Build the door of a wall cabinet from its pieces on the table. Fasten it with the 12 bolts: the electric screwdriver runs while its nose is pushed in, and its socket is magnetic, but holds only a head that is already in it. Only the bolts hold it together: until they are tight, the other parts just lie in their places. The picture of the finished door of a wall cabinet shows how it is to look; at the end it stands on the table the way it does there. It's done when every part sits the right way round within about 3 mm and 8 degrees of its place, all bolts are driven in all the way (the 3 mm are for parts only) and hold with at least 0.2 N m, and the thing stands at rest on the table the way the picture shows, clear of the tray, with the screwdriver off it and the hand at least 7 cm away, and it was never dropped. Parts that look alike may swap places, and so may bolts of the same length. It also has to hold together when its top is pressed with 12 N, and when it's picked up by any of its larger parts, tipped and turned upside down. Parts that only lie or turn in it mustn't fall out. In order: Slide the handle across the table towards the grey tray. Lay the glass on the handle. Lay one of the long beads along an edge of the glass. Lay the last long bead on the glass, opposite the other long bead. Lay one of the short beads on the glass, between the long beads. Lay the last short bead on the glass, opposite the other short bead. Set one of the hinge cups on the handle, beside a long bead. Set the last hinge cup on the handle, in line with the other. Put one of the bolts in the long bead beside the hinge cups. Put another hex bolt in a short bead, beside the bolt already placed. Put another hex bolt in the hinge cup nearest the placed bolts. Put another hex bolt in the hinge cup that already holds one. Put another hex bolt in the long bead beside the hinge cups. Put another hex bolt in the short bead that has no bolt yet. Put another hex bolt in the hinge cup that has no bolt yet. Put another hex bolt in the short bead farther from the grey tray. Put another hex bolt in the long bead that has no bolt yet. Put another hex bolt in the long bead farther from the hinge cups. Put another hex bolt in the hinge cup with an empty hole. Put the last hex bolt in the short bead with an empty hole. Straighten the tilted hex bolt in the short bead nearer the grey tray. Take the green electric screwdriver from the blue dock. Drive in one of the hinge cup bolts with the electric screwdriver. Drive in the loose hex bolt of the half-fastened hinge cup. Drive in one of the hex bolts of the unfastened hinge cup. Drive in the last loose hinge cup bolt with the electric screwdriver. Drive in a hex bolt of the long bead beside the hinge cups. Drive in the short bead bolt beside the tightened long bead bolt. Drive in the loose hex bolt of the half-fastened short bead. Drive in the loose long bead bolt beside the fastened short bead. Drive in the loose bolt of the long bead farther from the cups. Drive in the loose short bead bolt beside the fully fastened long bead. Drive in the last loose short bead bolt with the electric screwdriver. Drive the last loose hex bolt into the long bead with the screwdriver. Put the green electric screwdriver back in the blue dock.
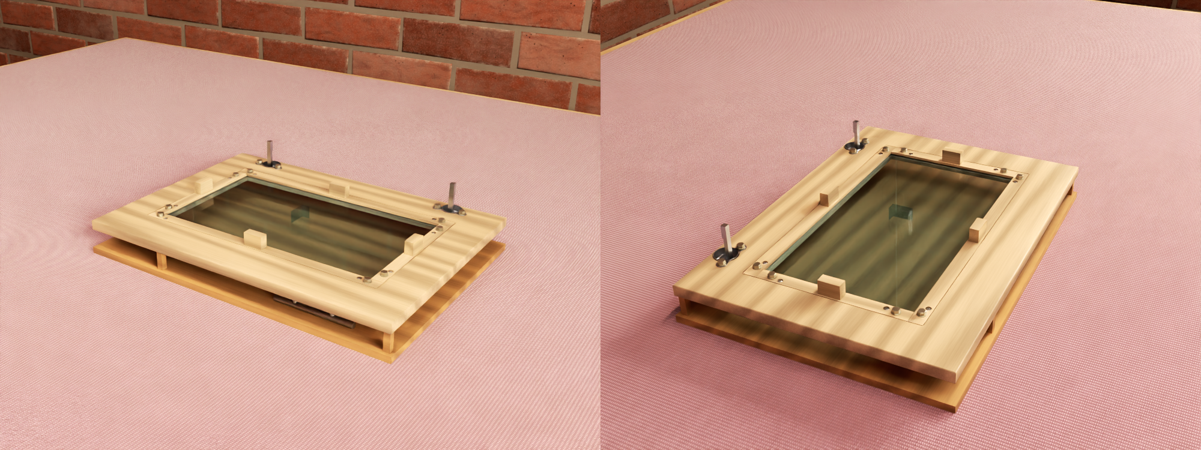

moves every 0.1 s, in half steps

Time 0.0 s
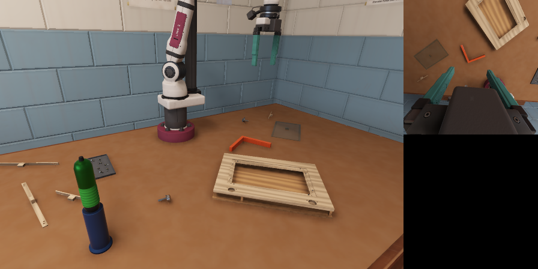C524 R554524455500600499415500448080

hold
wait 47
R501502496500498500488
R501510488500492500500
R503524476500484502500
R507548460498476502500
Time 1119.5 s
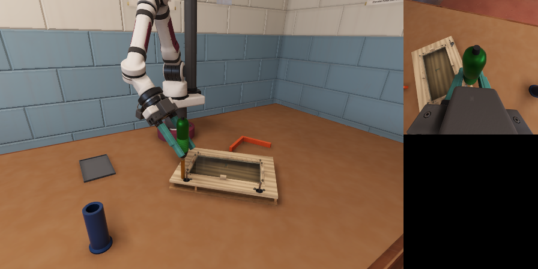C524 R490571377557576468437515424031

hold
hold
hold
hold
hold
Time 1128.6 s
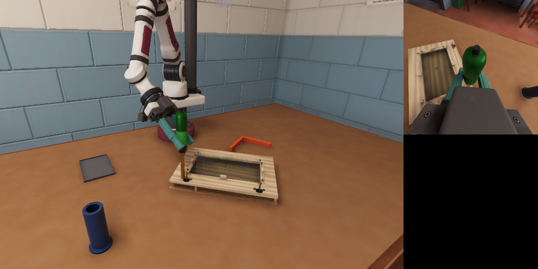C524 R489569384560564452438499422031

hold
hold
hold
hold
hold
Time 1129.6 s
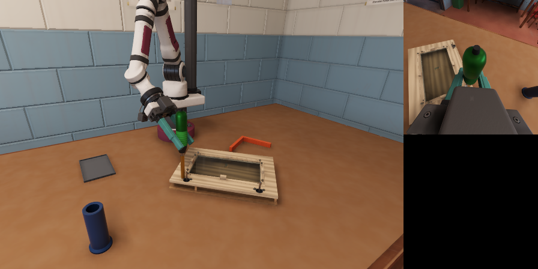C524 R489569384560564452438499422031

hold
hold
hold
hold
hold
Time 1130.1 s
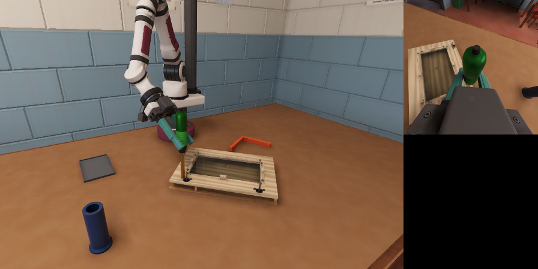C524 R489569384560564452438499422031

hold
hold
hold
hold
hold
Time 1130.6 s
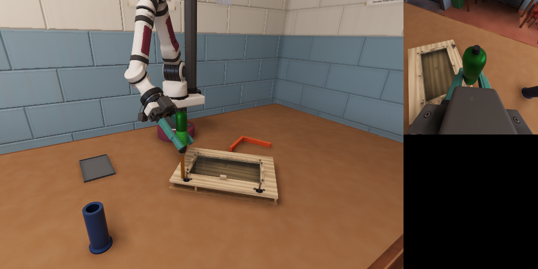C524 R489569384560564452438499422031

hold
hold
hold
hold
hold
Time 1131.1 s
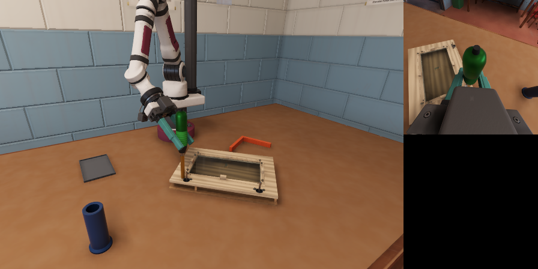C524 R489569384560564452438499422031

R498506500
hold
R498506500
hold
hold
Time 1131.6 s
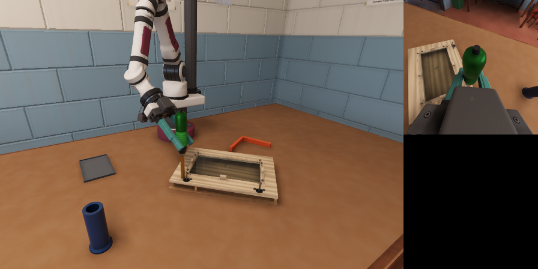C524 R489570384560564452438500422031

hold
hold
R500506502
hold
hold
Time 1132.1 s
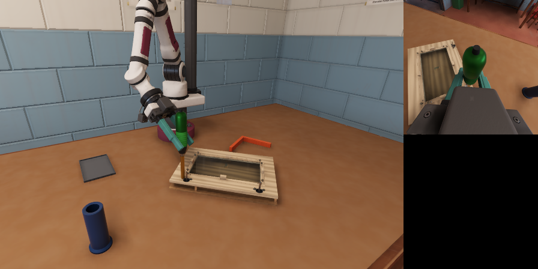C524 R489570384560564452438499422031

hold
hold
hold
hold
hold
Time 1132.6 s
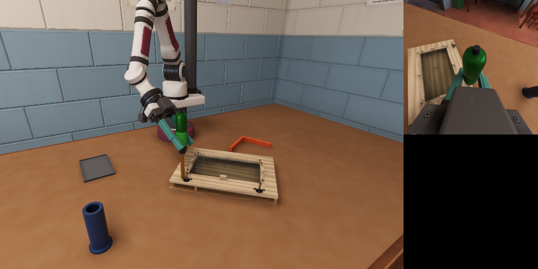C524 R489570384560564452438499422031

R498506500
hold
hold
hold
hold
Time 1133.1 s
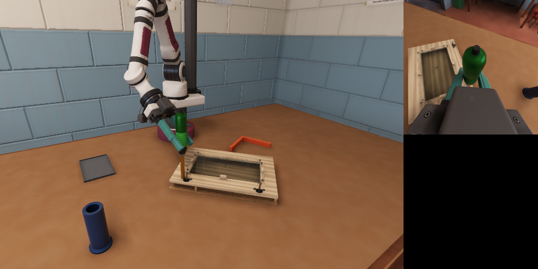C524 R489570384560564452438500422032

hold
hold
hold
hold
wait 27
R500502498502500500500
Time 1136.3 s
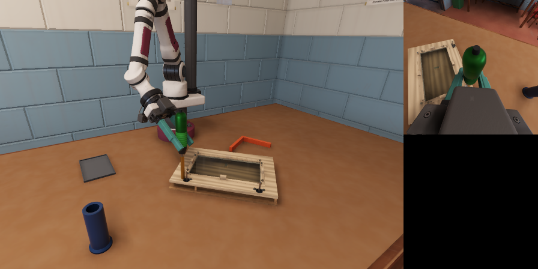C524 R489570384560564452438500422032

R499502496
R497502493504502499500
R495502493505502497500
R493502492505500495500
R494502490505500495500
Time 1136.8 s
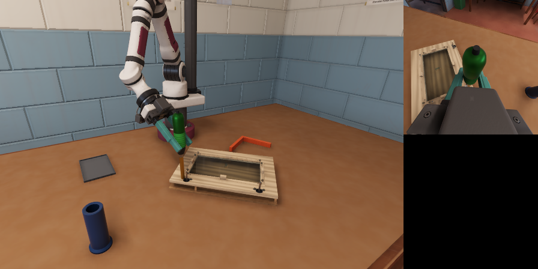C524 R488570383562565456438505422032

R494504490505502495500
R492504490507502495500
R492504488508502493500
R492504488507502495500
R494504489507502495500
